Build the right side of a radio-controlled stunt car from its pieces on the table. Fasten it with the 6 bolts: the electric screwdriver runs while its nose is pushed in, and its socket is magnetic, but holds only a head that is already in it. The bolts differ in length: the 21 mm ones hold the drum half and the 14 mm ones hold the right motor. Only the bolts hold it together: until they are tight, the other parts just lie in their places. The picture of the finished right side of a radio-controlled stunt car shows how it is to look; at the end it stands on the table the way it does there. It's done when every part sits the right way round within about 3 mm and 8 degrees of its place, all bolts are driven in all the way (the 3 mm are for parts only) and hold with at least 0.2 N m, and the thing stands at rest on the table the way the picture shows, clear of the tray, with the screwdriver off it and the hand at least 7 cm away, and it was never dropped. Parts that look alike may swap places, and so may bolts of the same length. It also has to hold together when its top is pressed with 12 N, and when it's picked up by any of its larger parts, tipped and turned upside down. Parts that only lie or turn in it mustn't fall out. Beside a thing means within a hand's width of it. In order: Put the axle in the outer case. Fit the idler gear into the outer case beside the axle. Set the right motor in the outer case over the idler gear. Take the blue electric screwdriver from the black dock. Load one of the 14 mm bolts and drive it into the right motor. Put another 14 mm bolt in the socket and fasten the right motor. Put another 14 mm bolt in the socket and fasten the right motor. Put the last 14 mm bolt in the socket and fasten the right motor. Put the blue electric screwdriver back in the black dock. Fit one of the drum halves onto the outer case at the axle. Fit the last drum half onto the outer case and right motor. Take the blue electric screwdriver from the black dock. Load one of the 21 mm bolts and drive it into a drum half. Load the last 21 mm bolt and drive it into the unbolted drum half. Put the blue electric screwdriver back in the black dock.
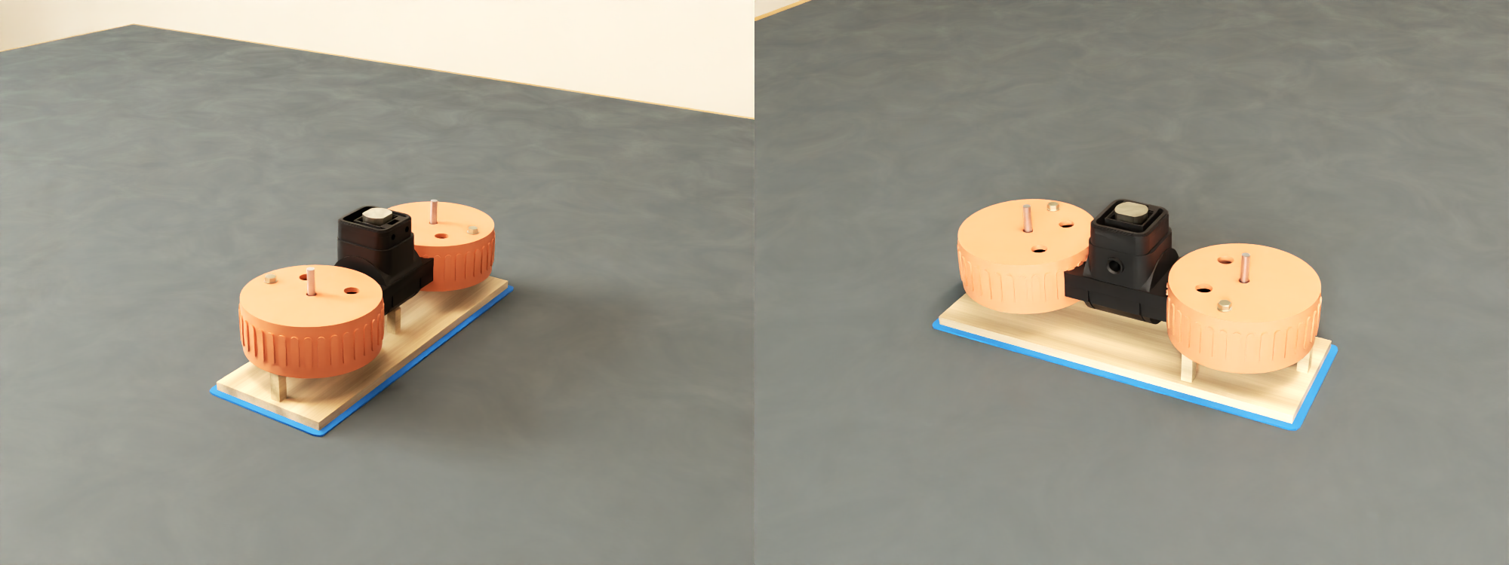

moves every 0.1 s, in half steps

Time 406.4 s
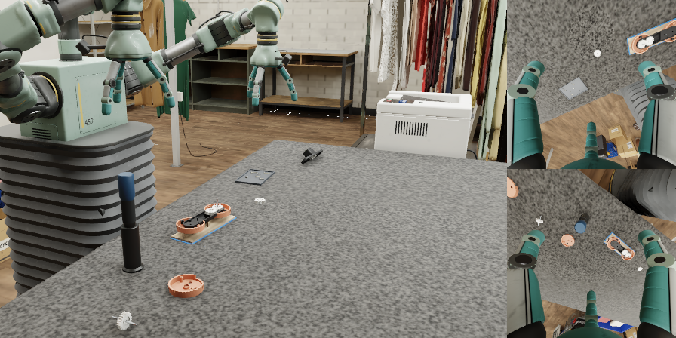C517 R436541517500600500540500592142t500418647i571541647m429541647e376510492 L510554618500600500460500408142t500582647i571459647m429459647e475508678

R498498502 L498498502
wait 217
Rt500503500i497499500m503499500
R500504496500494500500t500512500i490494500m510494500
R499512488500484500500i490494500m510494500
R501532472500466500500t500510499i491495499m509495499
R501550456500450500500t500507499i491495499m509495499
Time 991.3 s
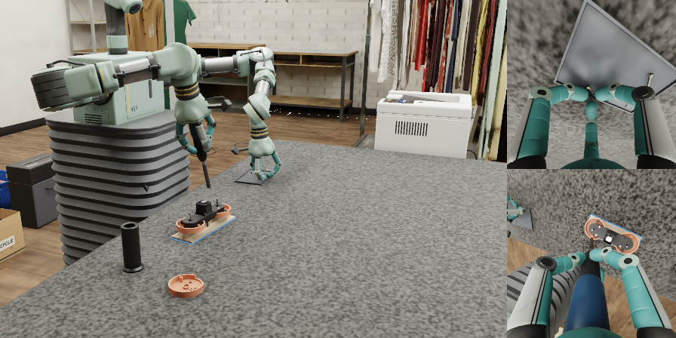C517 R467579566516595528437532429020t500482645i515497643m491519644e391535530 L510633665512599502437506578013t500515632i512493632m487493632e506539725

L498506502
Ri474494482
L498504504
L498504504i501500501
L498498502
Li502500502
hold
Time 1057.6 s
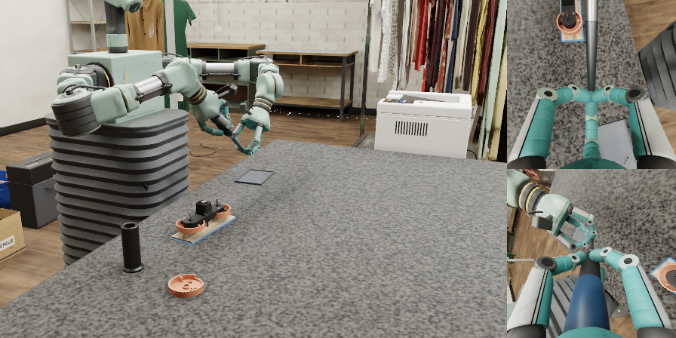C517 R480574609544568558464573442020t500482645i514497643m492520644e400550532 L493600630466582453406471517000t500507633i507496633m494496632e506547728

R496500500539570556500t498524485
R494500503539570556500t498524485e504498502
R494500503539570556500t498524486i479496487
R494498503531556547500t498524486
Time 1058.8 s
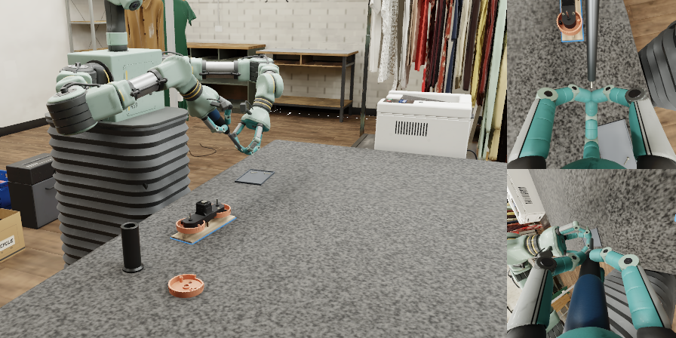C517 R477572606545570556421560487020t500482645i514497643m492520644e397548531 L493600630466582453406471517000t500507633i507496633m494496632e506546728

R487480493471450461500t498524485
R489482493478456462500t498524485
R492486497487468471500t498524486
R494490499494482483500t498524486
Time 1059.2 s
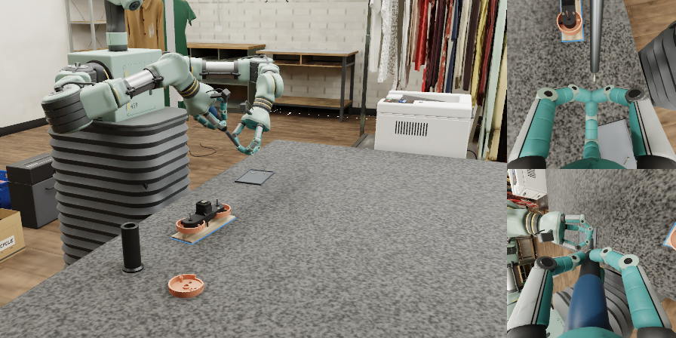C517 R476570605545569558440571463020t500482645i514497643m492520644e395547531 L493600630466582453406471517000t500507633i507496633m494496632e506546728

R496492500499492490500t498524486
R496494500500496496500t498524486
Rt498524486
Rt498524486
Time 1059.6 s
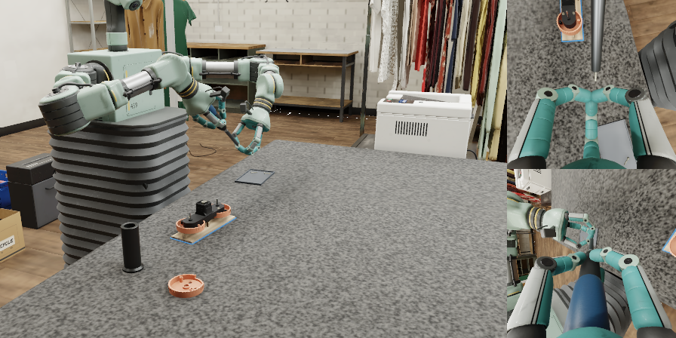C517 R475569605545567559444573460020t500482645i514497643m492520644e394548530 L493600630466582453406471517000t500507633i507496633m494496632e506546728

Rt498524486i479497488
Rt498524486
Rt498524486
Rt498524486
Rt498524486
Rt498524486
Rt498524486
Rt498524486
Rt498524486
Rt498524486
Rt498524486
Rt498524486
Rt498524486
Rt498524486m518469481
R496492498t498524486
R491488491498500500500t498524486
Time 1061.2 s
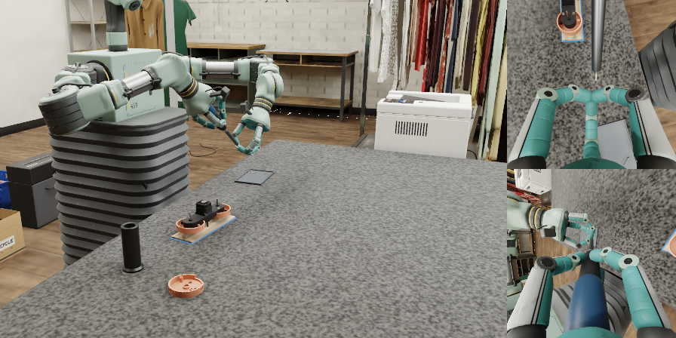C517 R475569605545567559444573460020t500482645i514497643m492520644e394548530 L493600630466582453406471517000t500507633i507496633m494496632e506546728

R487482473492496503500t498524486
R485480453483492508500t498524486
R488484429469484514500t498524486
R491492406456476521500t498524485
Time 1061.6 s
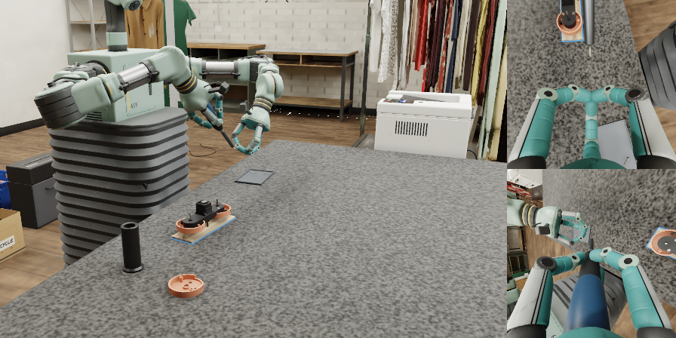C517 R473568597539574554443566451020t500482645i514497643m492520644e392545530 L493600630466582453406471517000t500507633i507496633m494496632e506546728

R498500390447466528500t498524485
R501510381439460533500t498524485i480497488
R504514375438456539500t498524485
R504516373436454541500t498524485
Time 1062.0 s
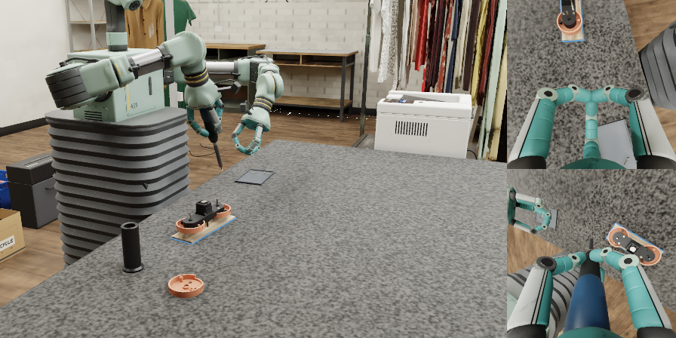C517 R473570580520591538447542426020t500482645i514497643m492520644e398534532 L493600630466582453406471517000t500507633i507496633m494496632e506546728

R502520377440454543500t498524485
R501526383446456542500t498524485
R499536403456464537500t498524486
R499548424465472532500t498524486m519469480
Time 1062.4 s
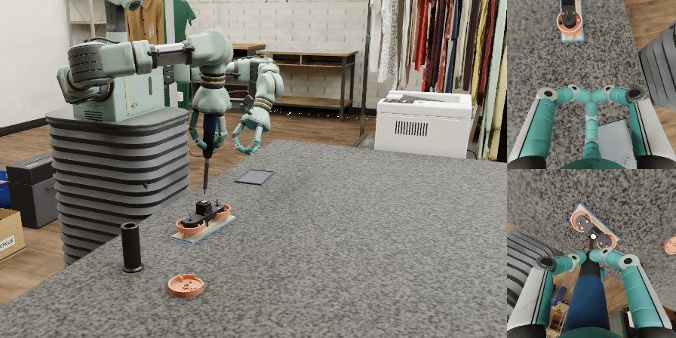C517 R473575561493599512461508408020t500482645i514497643m492520644e408523538 L493600630466582453406471517000t500507633i507496633m494496632e506546728

R496554450476482521500t498524486
R497558472t498524486
R497548488t498524486
R498536498496498502500t498523486
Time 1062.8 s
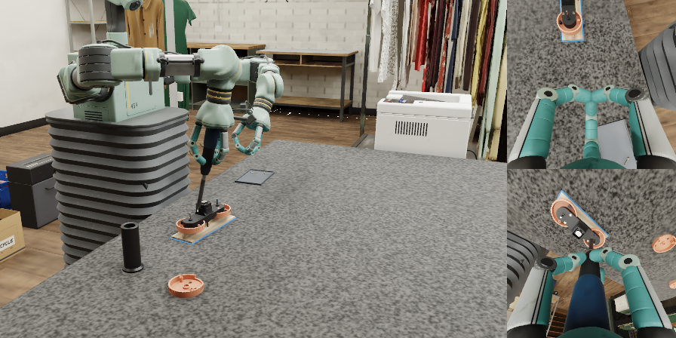C517 R473584554483599501468496405020t500482645i514497643m492520644e413524540 L493600630466582453406471517000t500507633i507496633m494496632e506546728

R498520502t498523486
Rt498524486
Rt498524486i481497489
R498496502t498524486
Rt498524486
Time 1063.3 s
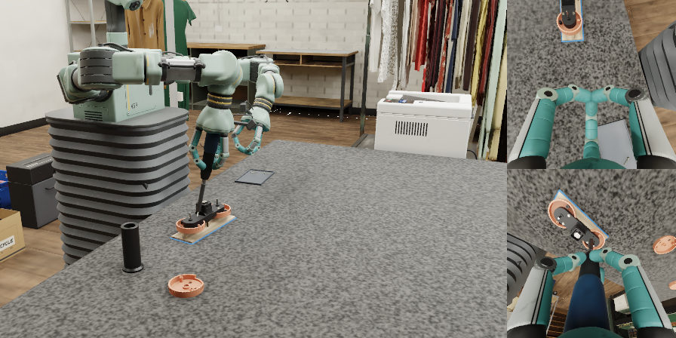C517 R473587554483598500468495405020t500482645i514497643m492520644e413525540 L493600630466582453406471517000t500507633i507496633m494496632e506546728

Rt498524486
Rt498524486
Rt498524486
Rt498524486
Rt498524486
Rt498524486
Rt498524486
Rt498524486
Rt498524486
Rt498524486
Rt498524486
Rt498524486
Rt498524486
Rt498524486
Rt498524486
Rt498524486
Rt498524486
Rt498524486
Rt498524486
Rt498524486i482497489
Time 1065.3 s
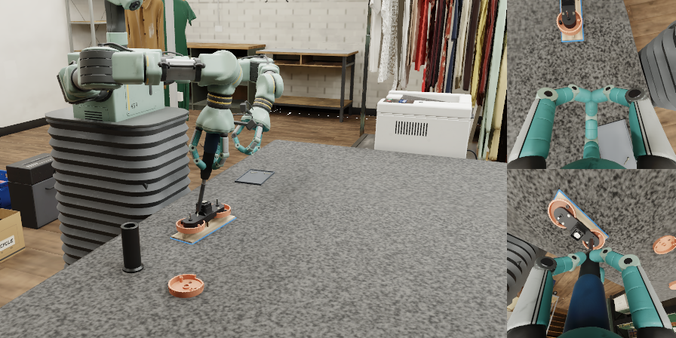C517 R473587554483598500468495405020t500482645i514497643m492520644e413525540 L493600630466582453406471517000t500507633i507496633m494496632e506546728

Rt498524486
Rt498524486
Rt498523487
Rt498523487
Rt498524486m519468479
Rt498524486i482497490
Rt498524486m518468480
Rt498523487
Rt498523487
Rt498524487
Rt498524486
R498496500t498524486
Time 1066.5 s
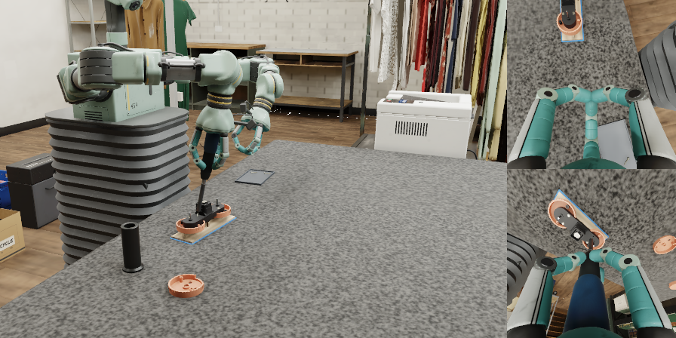C517 R473587554483598500468495405020t500482645i514497643m492519644e413525540 L493600630466582453406471517000t500507633i507496633m494496632e506546728

R500500498t498524486
R502504496t498524486
R501506494t498524485m519468479
R502506496t498524485
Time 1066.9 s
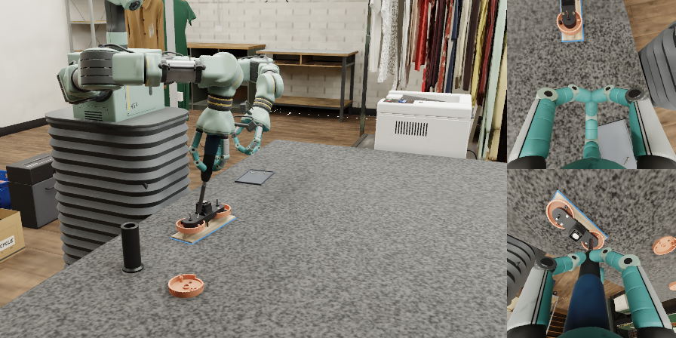C517 R473588553483598500468495405020t500482645i514497643m492519644e414526540 L493600630466582453406471517000t500507633i507496633m494496632e506546728

R500504498t498524486
Rt498523486
R498500502t498523486
R498500502t498524486
Rt498524486
R498500504t498524486
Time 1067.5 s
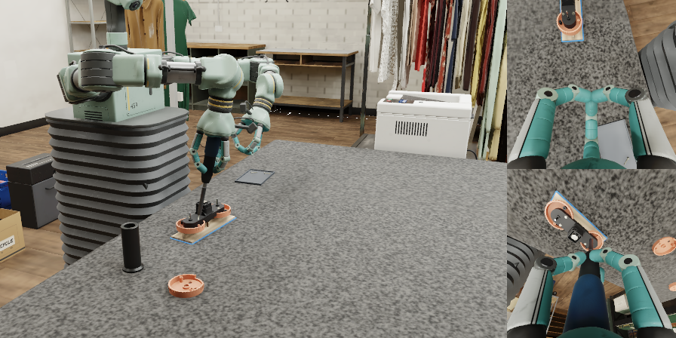C517 R473589553483598500468495405020t500482645i514497643m492519644e414526540 L493600630466582453406471517000t500507633i507496633m494496632e506546728

R500498504t498524486
R500498502t498524486i483497490
Rt498524486
R500494500t498524486
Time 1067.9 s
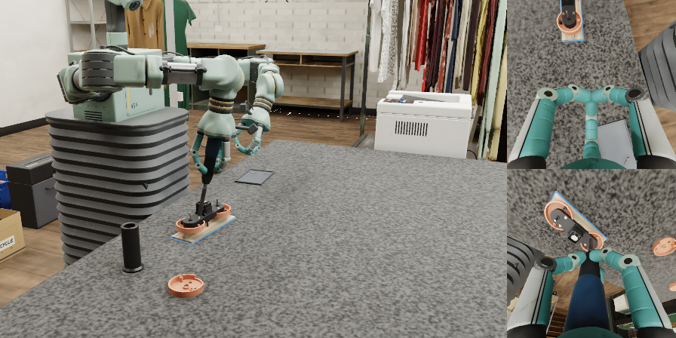C517 R474589553482598500468495405020t500482645i514497643m492519644e414527540 L493600630466582453406471517000t500507633i507496633m494496632e506546728

R500494502t498524486
R500494504t498524486
Rt498524486
R502496504t498524486
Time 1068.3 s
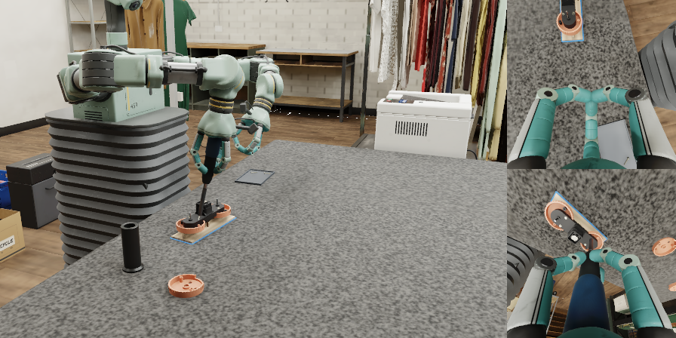C517 R474589553482598500468495405020t500482645i514497643m492519644e414527540 L493600630466582453406471517000t500507633i507496633m494496632e506546728

R502498504t498524486
R500498502500500498500t498524486
R494496501501500494500t498524486
R488496501501500490500t498524485
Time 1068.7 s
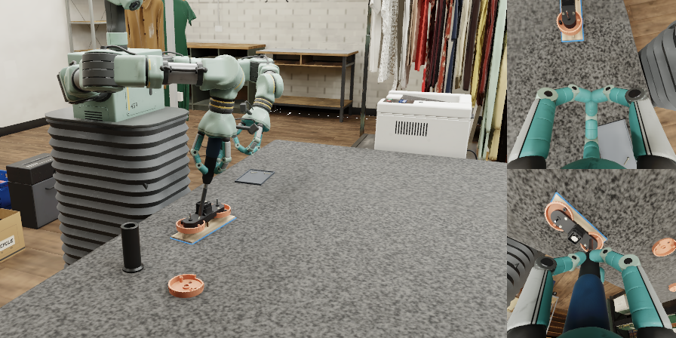C517 R474589553483599500468495405020t500482645i514497643m492519644e414527540 L493600630466582453406471517000t500507633i507496633m494496632e506546728

R482496500501500488500t498524485
R480496500501500488500t498524485
R482496500502500486500t498524486i483497491
R482494500502500486500t498524486
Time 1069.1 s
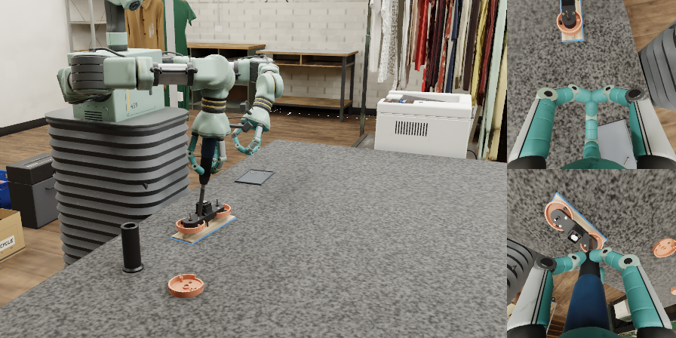C517 R471589553489599501468498405020t500482645i514497643m492519644e409528537 L493600630466582453406471517000t500507633i507496633m494496632e506546728

R482494500502500486500t498523486
R480494500501500488500t498524486
R480496502501500488500t498524486
R482496502501500488500t498524486
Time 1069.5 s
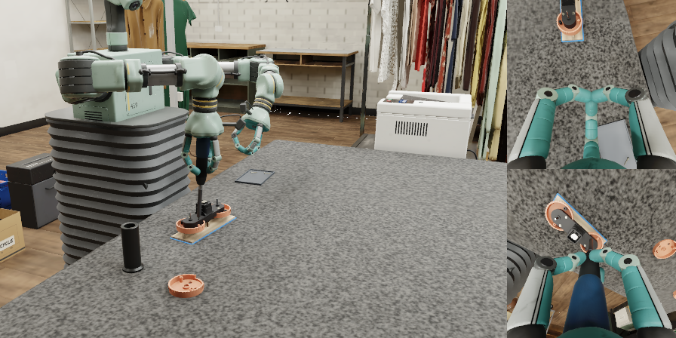C517 R469589553496600502468500405020t500482645i514497643m492519644e403529535 L493600630466582453406471517000t500507633i507496633m494496632e506546728

R482498502501500488500t498523486
R482498500501500488500t498524486
R482500500501500488500t498524486
R486500502t498523487i484497491
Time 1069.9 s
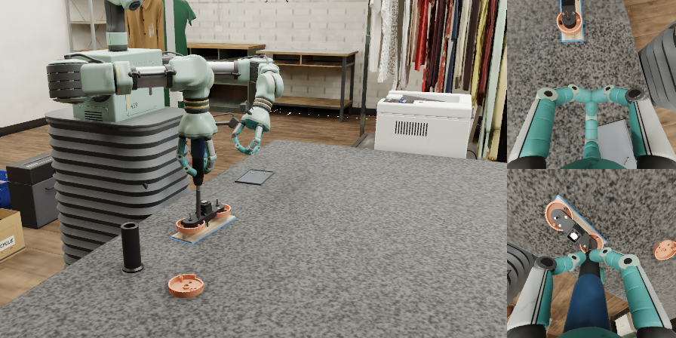C517 R467590552502600502468503405019t500482645i514497643m492519644e398531532 L493600630466582453406471517000t500507633i507496633m494496632e506546728

R490502503t498523487
Rt498523487
Rt498524486
R498500502t498524486
Rt498524486
R498498500t498523487
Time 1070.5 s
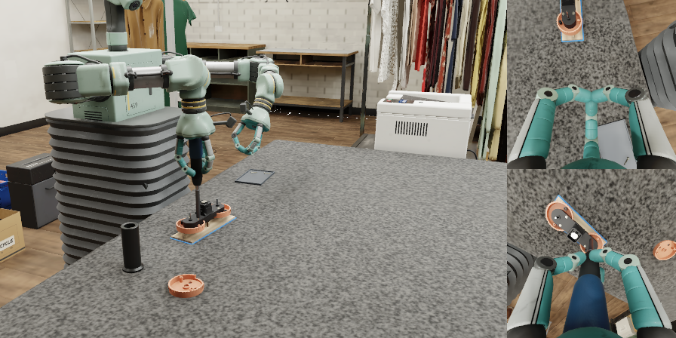C517 R466590553504600502468503405020t500482645i514497643m492519644e396532532 L493600630466582453406471517000t500507633i507496633m494496632e506546728

Rt498523487
Rt498523487
R498498502t498523487
Rt498523487
Rt498523487
Rt498524486e504484504
Rt498524487
Rt498523487
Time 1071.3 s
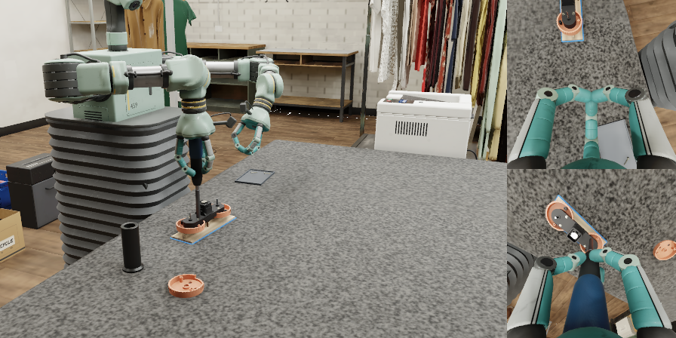C517 R466590552504600502468503405020t500482645i514497643m492519644e396530532 L493600630466582453406471517000t500507633i507496633m494496632e506546728

Rt498523487m518467479
Rt498524486
Rt498524486
Rt498524486i484498492
Rt498524487
Rt498524486
Rt498524486
Rt498524486
Rt498524486
Rt498524486
Rt498524486
Rt498524486
Rt498524486i485498492
Rt498524486
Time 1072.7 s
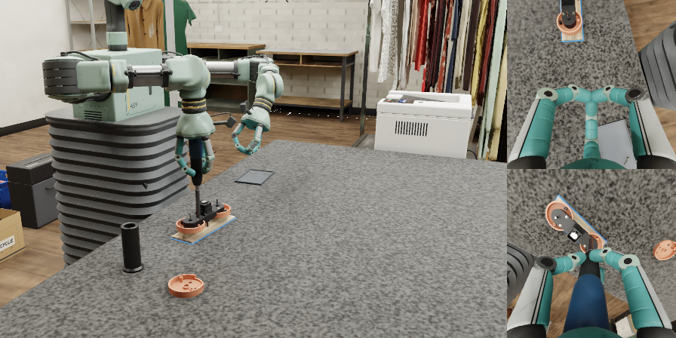C517 R466590552504600502468503405020t500482645i514497643m492519644e396529532 L493600630466582453406471517000t500507633i507496633m494496632e506546728

Rt498524486
Rt498524486
Rt498524486
Rt498524486
Rt498524486
Rt498524486
Rt498524486
Rt498524486
Rt498524486
Rt498524486
Rt498524486
Rt498524486
Rt498524486
R498500502t498524486
R498504502t498524486m518467478
R498510502t498524486
R498516502t498524486
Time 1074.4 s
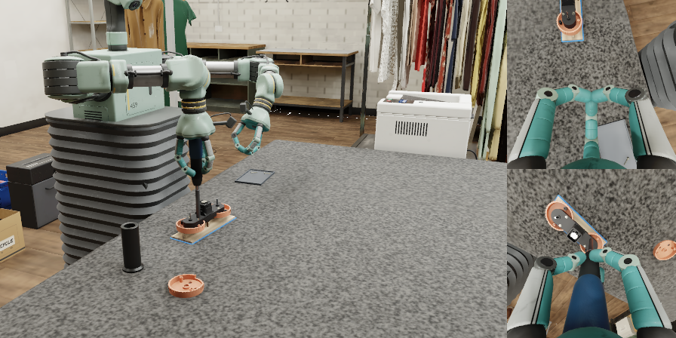C517 R466590553504600502468503405020t500482645i514497643m492519643e396530532 L493600630466582453406471517000t500507633i507496633m494496632e506546728

R498520502t498523486
R500522502t498523487
R500524502t498523487
R500530502t498523487
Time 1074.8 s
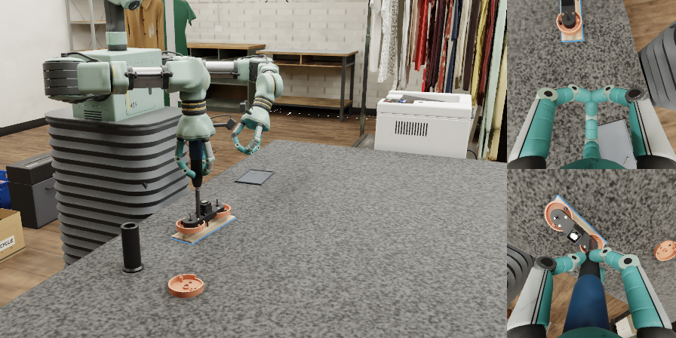C517 R466591553504600502468503405020t500482645i514497643m492520643e396530532 L493600630466582453406471517000t500507633i507496633m494496632e506546728

R500532500502500500500i473496482m520474482
R498534500
R498536500i474496483
R496536498t500522488
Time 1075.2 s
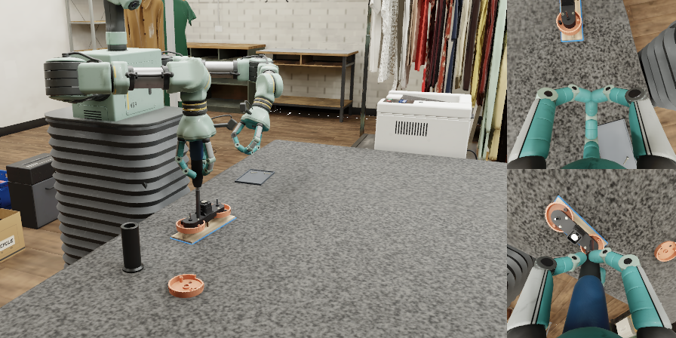C517 R466591553504600502468503405019t500483644i513497642m493521643e397531532 L493600631466582453406471517000t500507633i507496633m494496632e506546728

R496538498
hold
hold
hold
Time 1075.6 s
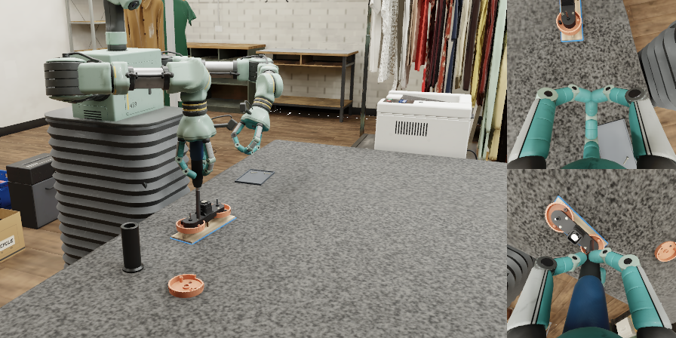C517 R466591553504600502468503405019t500483644i513497642m493521643e397531532 L493600631466582453406471517000t500507633i507496633m494496632e506546728

R496538496
hold
R496538496
R496540498
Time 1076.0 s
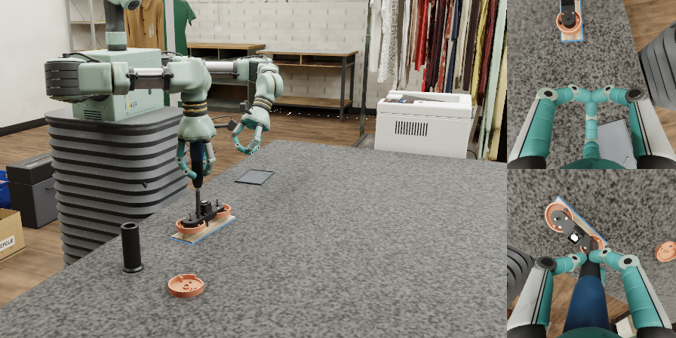C517 R467592553504600502468503405019t500483644i513497642m493521643e397531532 L493600631466582453406471517000t500507633i507496633m494496632e506546728

hold
R496538498
hold
hold
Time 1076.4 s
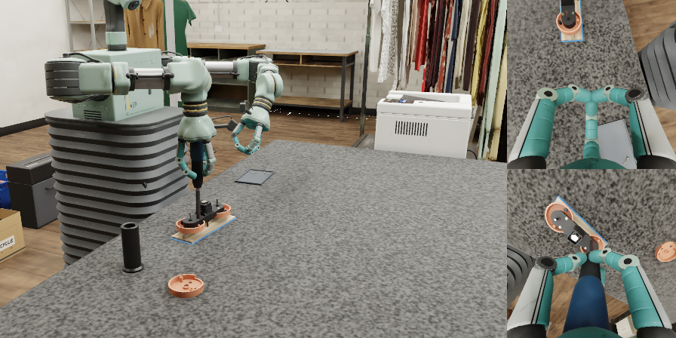C517 R467592553504600502468503405019t500483644i513497642m493521643e397531532 L493600631466582453406471517000t500507633i507496633m494496632e506546728

R496538496
R496540496
hold
hold
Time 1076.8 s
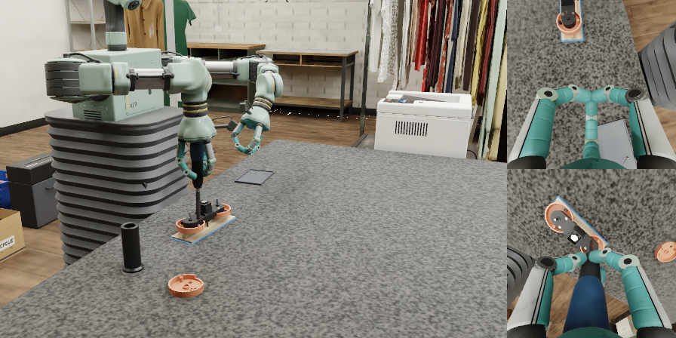C517 R467592553504600502468503405019t500483644i512497642m493521643e397531532 L493600631466582453406471517000t500507633i507496633m494496632e506546728

hold
hold
hold
hold
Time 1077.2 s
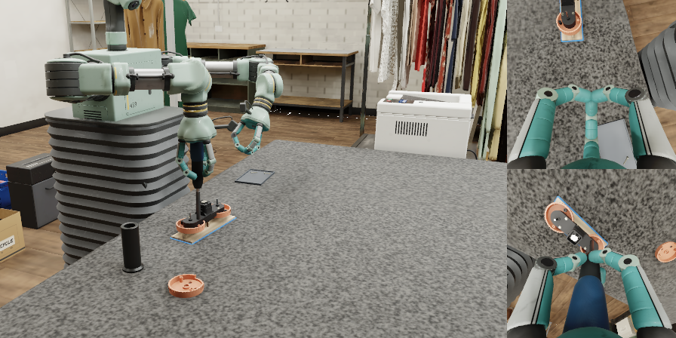C517 R467592553504600502468503405019t500483644i512497642m493521643e397531532 L493600631466582453406471517000t500507633i507496633m494496632e506546728

hold
R494540499
hold
hold
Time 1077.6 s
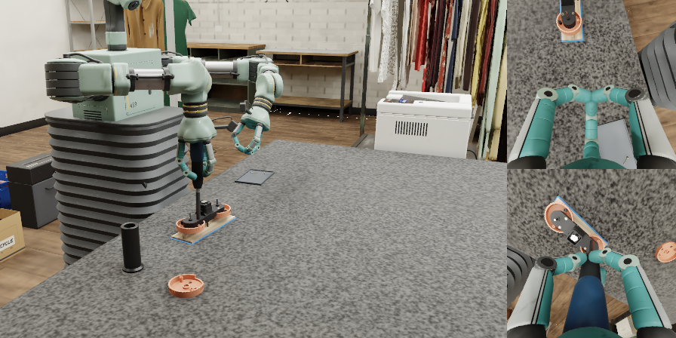C517 R467592553504600502468503405019t500483644i512497642m493521643e397531532 L493600631466582453406471517000t500507633i507496633m494496632e506546728

hold
hold
hold
hold
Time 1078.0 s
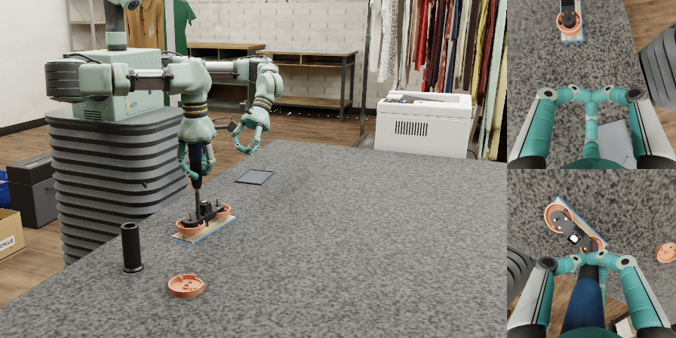C517 R467592553504600502469503405007t500488643i506496638m503515638e397531532 L493600631466582453406471517000t500507633i507496633m494496632e506546728

R492540499t500519489i481496488m510477489
Rt500517490m504483494
Ri480495488m505483493
Rt500518489i479494487m506482492
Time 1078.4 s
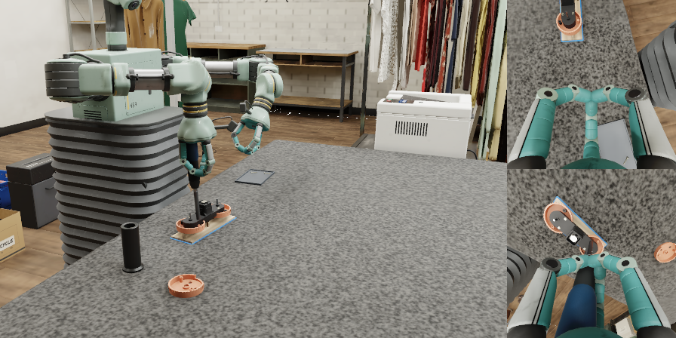C517 R467592553504600501468502405003t500490643i506497639m507511636e397531532 L493600631466582453406471517000t500507633i507496633m494496632e506546728

Rt500520489i478493486m507481491
Rt500521488i477493485m508481490
Ri476492484m509480489
Rt500522486
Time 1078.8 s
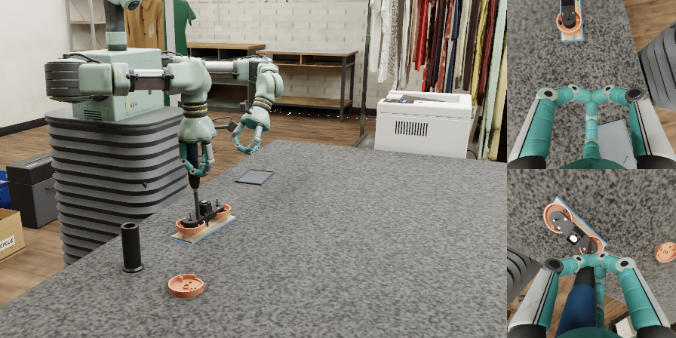C517 R467592553504600501468503405003t500491645i506497641m507511637e397531532 L493600631466582453406471517000t500507633i507496633m494496632e506546728

Ri475492483
Rm510480488
hold
Ri475491482
Rm510479487
Re499544494
hold
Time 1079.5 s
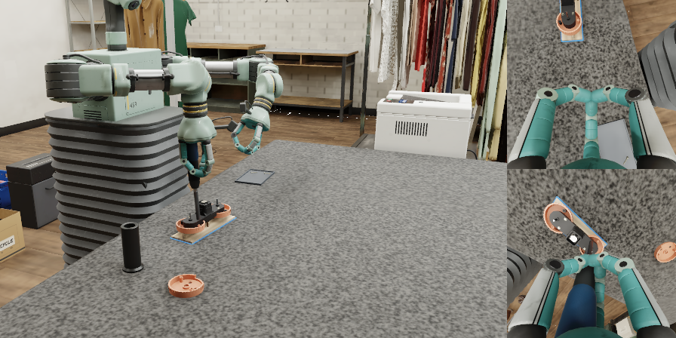C517 R467592553504600501468502405003t500491645i506497641m507511638e397532532 L493600631466582453406471517000t500507633i507496633m494496632e506546728

Ri476490482m512483487
R494538499t500512491i486496491m504488494
R494534499t500495499i505506502m488498504
R494532499t500484501i517513505m475505508
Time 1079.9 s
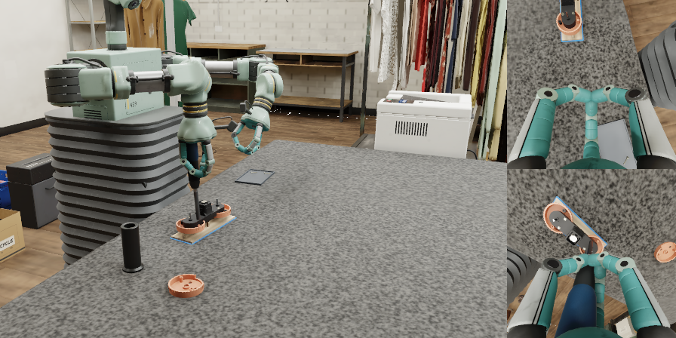C517 R467592553504600501468502405006t500488645i507498641m505512639e397534532 L493600631466582453406471517000t500507633i507496633m494496632e506546728

Rt500485502i518514506m471507509
R492530501i513512504m470506507
R492530501m474502505
Rm479499503
